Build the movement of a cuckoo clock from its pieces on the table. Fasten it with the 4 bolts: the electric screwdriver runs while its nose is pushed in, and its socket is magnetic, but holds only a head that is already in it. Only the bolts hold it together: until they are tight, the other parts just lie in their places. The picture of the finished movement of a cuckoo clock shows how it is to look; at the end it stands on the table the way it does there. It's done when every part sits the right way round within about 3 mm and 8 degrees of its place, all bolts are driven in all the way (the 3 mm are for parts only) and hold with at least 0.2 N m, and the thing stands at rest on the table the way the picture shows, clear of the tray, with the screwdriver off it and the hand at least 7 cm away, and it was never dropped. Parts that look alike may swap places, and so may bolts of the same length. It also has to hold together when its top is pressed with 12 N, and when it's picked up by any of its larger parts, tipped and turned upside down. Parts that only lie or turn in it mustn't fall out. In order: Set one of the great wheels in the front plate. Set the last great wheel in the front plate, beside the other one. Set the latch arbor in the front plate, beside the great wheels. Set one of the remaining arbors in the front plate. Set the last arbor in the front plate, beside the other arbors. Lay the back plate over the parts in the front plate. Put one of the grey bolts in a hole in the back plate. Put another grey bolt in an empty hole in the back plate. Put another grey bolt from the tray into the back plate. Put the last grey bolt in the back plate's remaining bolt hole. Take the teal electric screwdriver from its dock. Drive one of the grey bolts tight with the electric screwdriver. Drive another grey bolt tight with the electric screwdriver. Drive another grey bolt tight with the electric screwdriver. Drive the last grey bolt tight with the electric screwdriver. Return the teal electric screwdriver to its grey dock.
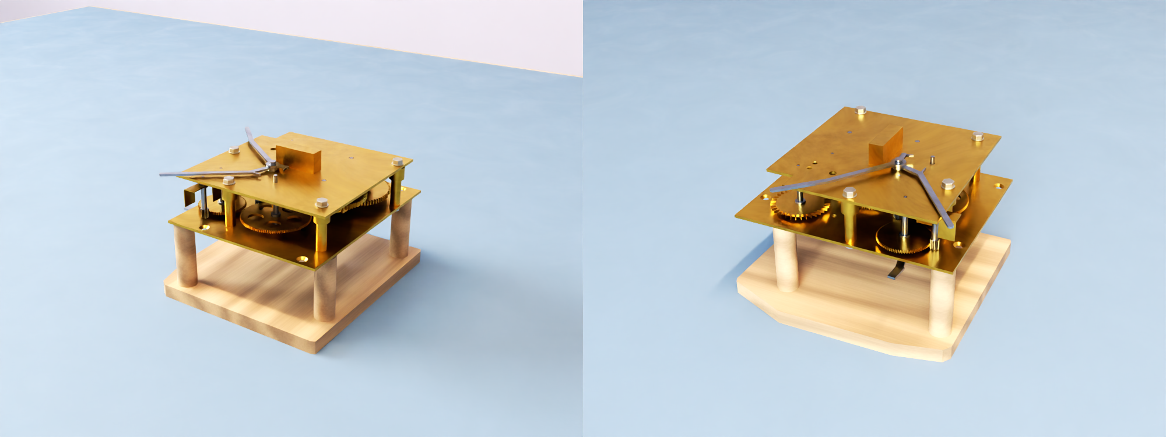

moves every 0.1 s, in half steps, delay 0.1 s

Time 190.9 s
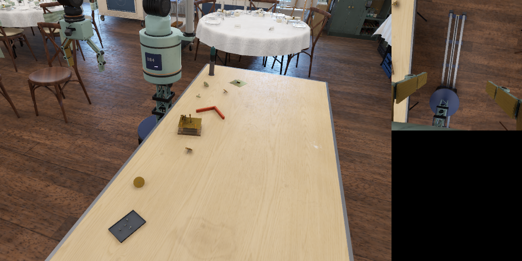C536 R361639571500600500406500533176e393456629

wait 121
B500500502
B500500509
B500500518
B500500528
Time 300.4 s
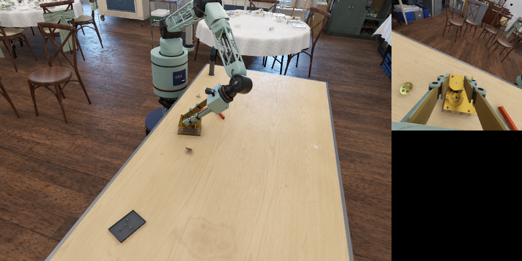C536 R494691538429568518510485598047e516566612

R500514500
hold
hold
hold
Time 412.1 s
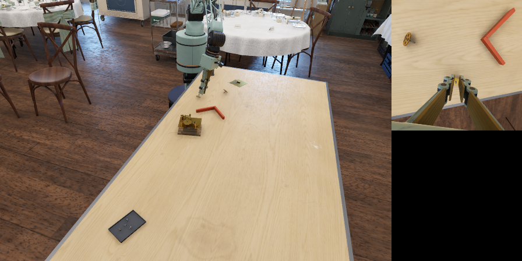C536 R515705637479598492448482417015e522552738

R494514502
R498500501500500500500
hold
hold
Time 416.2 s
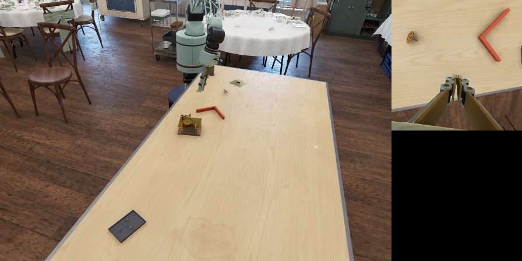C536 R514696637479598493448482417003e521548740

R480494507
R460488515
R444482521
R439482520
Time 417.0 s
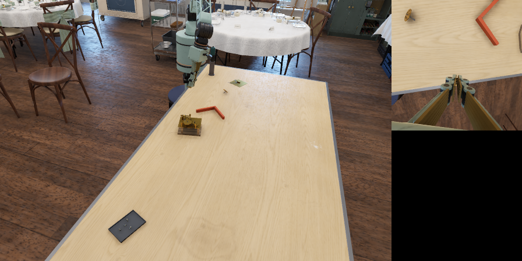C536 R497692643480598492448483417003e511539745

hold
hold
hold
B500498500
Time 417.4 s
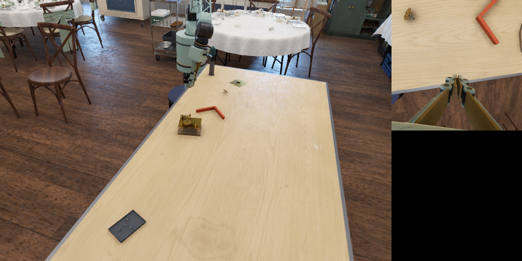C536 R498692642479598493448483417003e511540745

B497492500
B492483500
B488473500
B484465500
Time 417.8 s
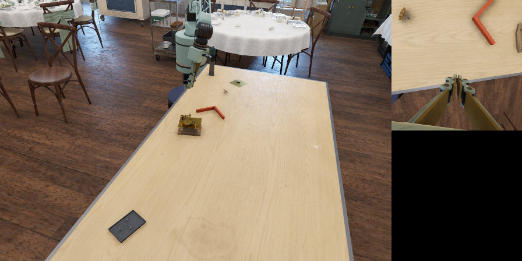C536 R496692636479597492448482417003e509540738

B481458500
B478452500
B476447500
B474442500
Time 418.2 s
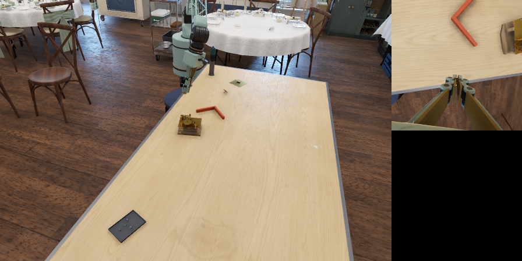C536 R488691615479598492448482417003e501540717

B472439500
B472438500
B473438500
B473440500
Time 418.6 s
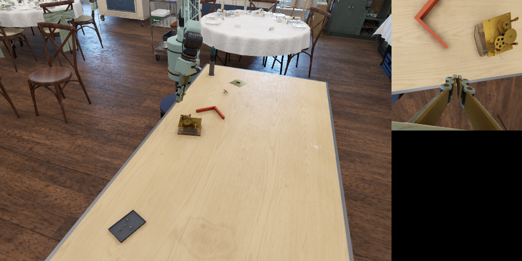C536 R478692586479598493448483417003e492540689

B473443500
B475445500
B478450500
B480457500
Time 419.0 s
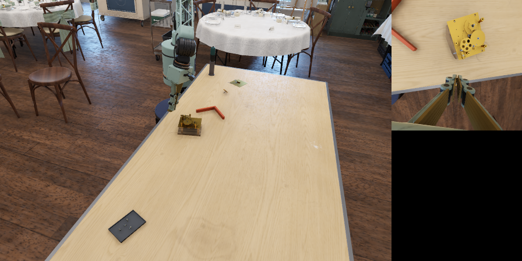C536 R469692561479598493448483417003e483540664

B484464500
B488471500
B491480500
B494489500
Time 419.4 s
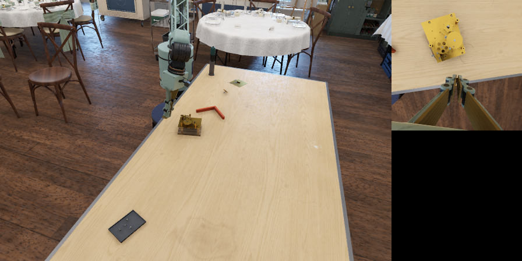C536 R464692548479598493447483417003e478540650

hold
hold
R501500502498500501500
R500500500
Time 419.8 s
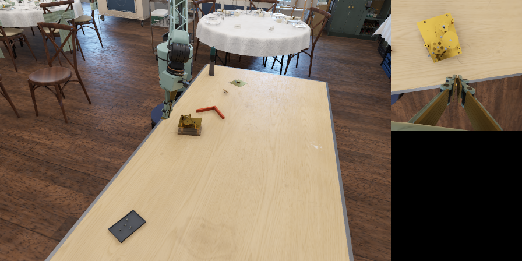C536 R464692547479597492448482417003e478540650

hold
hold
hold
hold
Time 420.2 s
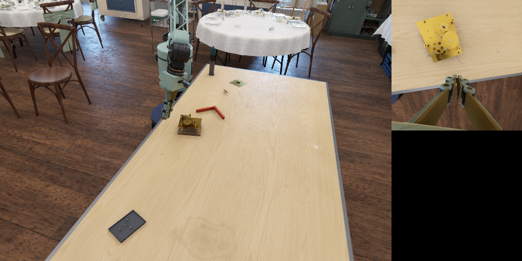C536 R464692547479597492448482417003e478540649

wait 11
R503488500500496500500
R508466501502490499500
R517438502506480498500
R524418504510468497500
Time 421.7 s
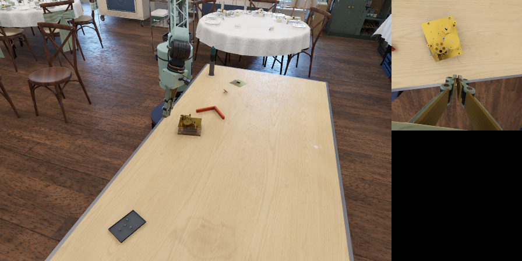C536 R466684547480598492455483412003e478536652

R538412505512456495500
R559420508512448493500
R579444510514444491500
R597472513514440491500
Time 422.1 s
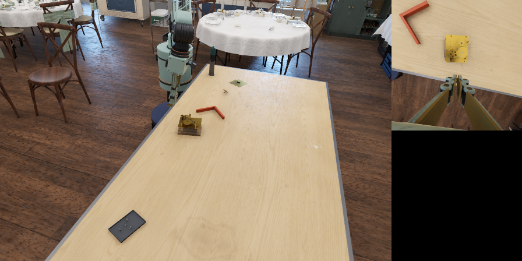C536 R478668549487599494490492401003e481528659

R605498514512440493500
R605516514509442492500
R594536513507448489500
R570560509505456491500
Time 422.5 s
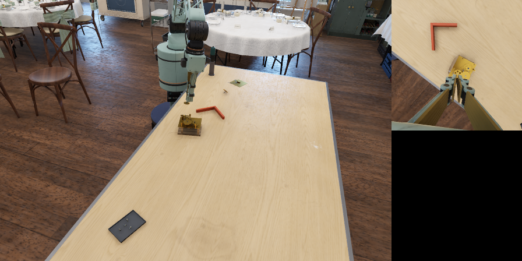C536 R501670552493600497533499406003e490530658

R546570506502466490500
R528562503501478492500
R515542503501490494500
R506520501500496497500
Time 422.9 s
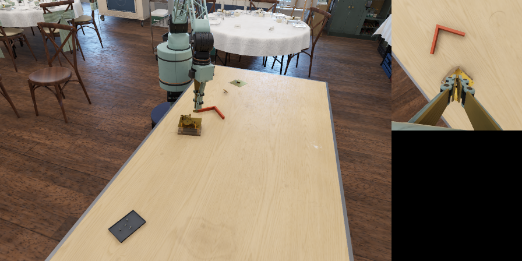C536 R508683552497600498549500413003e493536654

hold
hold
hold
hold
hold
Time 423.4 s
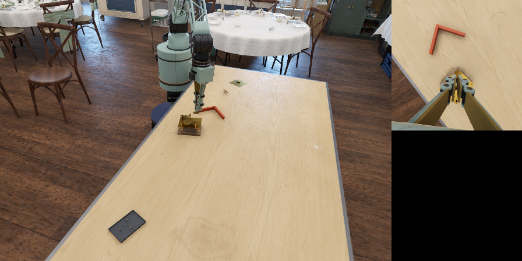C536 R508683553498600498550499413003e493536654

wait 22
R503506500
R506516501499500498500
R507528502
R504534502
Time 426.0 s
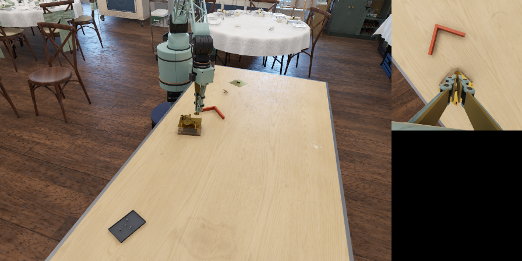C536 R509686553499600498550499413003e493537653

R503534500
R500528500
R500518500
R500508500
